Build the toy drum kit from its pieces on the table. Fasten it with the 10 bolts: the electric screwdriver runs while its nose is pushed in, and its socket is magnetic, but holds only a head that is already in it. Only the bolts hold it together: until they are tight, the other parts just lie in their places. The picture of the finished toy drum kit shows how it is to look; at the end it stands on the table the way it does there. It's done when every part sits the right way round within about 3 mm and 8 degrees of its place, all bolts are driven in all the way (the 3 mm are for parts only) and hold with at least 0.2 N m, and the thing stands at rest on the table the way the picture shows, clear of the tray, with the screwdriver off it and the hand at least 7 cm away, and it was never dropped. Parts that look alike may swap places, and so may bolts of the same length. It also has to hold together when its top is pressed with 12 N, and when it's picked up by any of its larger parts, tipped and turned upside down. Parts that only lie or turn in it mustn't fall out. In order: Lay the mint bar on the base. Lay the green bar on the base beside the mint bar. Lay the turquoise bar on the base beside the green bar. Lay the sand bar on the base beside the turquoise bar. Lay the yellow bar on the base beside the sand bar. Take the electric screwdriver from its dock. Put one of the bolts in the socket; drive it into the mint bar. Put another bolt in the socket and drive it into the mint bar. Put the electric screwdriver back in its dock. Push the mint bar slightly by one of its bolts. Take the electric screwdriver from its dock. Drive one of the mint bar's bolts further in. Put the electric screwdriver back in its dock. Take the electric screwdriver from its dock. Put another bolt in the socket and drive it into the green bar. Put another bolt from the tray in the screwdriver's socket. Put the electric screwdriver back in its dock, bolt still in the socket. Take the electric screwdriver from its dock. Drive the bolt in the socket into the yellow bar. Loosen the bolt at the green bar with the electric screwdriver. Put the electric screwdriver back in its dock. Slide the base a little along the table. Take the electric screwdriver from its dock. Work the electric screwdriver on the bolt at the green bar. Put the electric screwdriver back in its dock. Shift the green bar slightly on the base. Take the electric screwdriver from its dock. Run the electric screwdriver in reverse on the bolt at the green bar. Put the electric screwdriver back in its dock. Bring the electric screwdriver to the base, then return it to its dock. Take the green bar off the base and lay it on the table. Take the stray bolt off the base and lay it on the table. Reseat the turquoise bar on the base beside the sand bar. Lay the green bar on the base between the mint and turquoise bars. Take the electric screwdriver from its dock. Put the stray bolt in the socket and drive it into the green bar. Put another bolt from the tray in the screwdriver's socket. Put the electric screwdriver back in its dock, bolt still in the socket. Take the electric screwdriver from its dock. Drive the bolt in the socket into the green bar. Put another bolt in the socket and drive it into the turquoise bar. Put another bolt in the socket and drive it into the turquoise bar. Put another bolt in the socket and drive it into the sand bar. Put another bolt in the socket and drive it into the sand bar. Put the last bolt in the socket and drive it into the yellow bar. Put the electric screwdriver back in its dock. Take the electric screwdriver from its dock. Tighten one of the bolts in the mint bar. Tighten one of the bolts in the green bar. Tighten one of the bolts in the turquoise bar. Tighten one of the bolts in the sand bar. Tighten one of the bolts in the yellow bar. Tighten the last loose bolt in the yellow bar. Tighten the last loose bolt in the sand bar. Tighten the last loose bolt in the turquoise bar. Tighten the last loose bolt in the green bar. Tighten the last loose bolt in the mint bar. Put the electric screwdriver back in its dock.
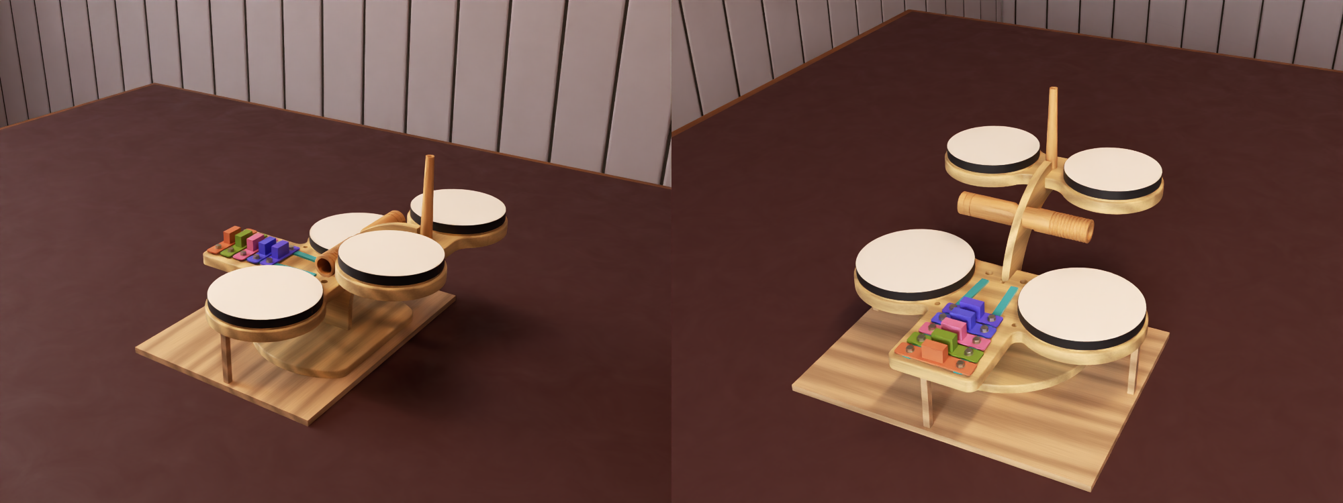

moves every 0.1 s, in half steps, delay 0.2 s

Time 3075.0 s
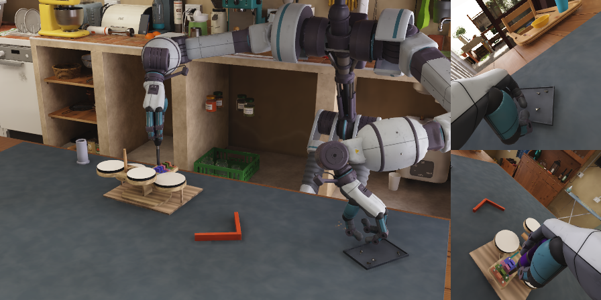C521 R442647666500600502489502401025t522536652i533581654m509582653e448604804 L594689563500600496413502550000t524455633i527428636m508446593e678613603

hold
R500498500
hold
hold
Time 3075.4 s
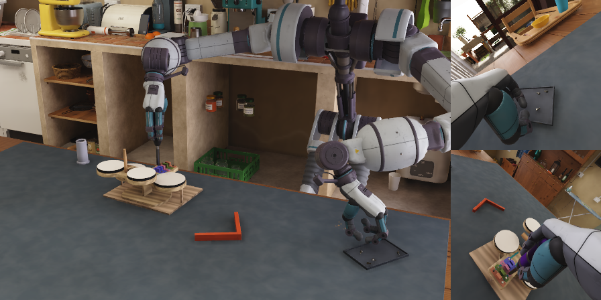C521 R442647665500600502489502401025t522536652i533581654m509582653e448605803 L594689563500600496413502550000t524455633i527428636m508446593e678613603

Re498484504
hold
hold
hold
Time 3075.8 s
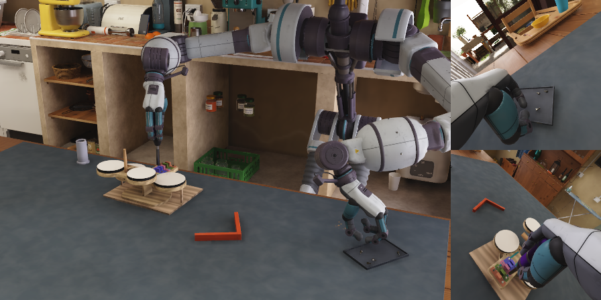C521 R442647665500600502489502401025t522536652i533581654m509582653e448603804 L594689563500600496413502550000t524455633i527428636m508446593e678613603

hold
hold
hold
hold
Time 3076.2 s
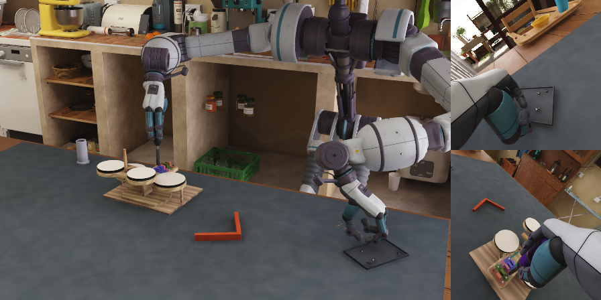C521 R442647665500600502489502401025t522536652i533581654m509582653e448603804 L594689563500600496413502550000t524455633i527428636m508446593e678613603

hold
R500496500499500498500
hold
R501494497
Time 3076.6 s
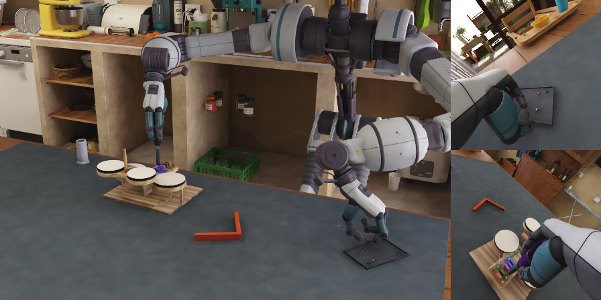C521 R442647665501600502489502401025t522536652i533581654m509582653e448603804 L594689563500600496413502550000t524455633i527428636m508446593e678613603

R501496494
R502496496
R502498499
hold
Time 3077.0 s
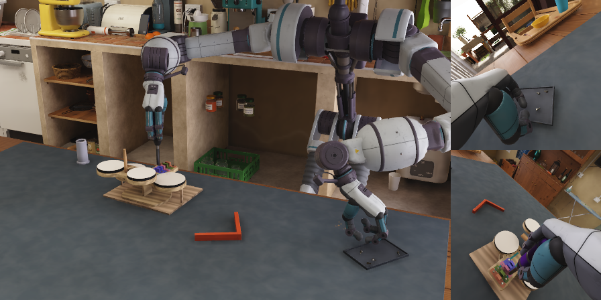C521 R443647665501600501489502401025t522536652i533581654m509582653e448604803 L594689563500600496413502550000t524455633i527428636m508446593e678613603

hold
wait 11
R499498498
hold
hold
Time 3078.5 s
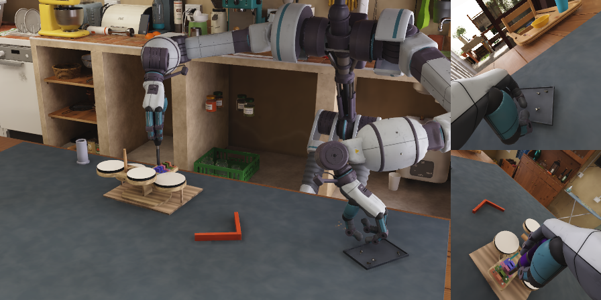C521 R443647665501600501489501401025t522536652i533581654m509582653e448604803 L594689563500600496413502550000t524455633i527428636m508446593e678613603

hold
R501498502
R498498501
hold
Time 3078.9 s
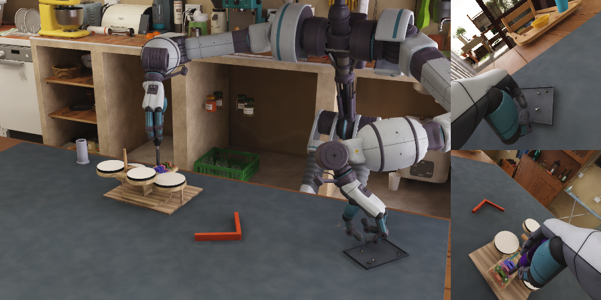C521 R442647665501600501489501401025t522536652i533581654m509582653e448604803 L594689563500600496413502550000t524455633i527428636m508446593e678613603

R499498498
R501500497
R503498498
R504498500
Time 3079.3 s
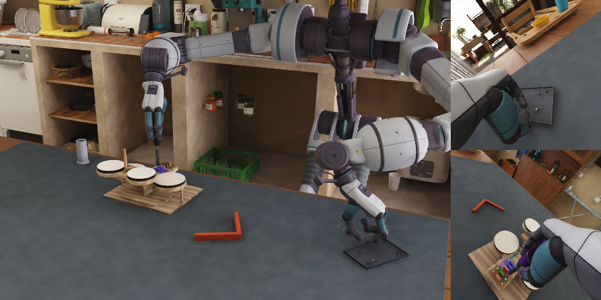C521 R442647664501600501489501401025t522536652i533581654m509582653e448605802 L594689563500600496413502550000t524455633i527428636m508446593e678613603

R506498501
R503498505
hold
R499498506
